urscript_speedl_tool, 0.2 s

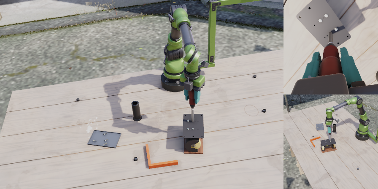R 120 963 1103, 0 100 0, -83 0 56, 35. Camera 1210, -7 64 77, 99 11 0

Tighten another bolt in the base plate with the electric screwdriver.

speedl(in_tool([0.002, 0.001, 0.028, 0.00, 0.00, 0.00]), a=5)
rq_move(188)
